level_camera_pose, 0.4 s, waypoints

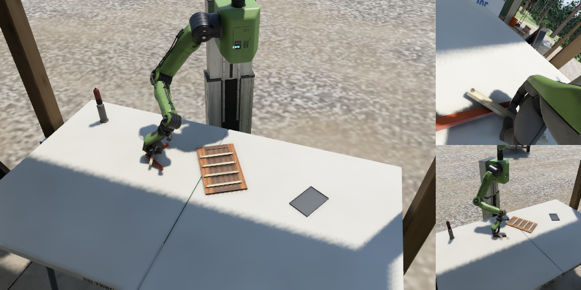R -319 1177 1314, -1 100 0, -100 -1 7, 0, tips 18 35 106, 18 57 108, 6 44 65, -10 42 57. Base. Camera 1197, -1 65 76, 100 1 0
R420794578499600500400499507000t500500500i500500500m500500500r500500500 B500500500

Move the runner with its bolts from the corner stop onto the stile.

R420787579496600500400496507001t501504499i501497498
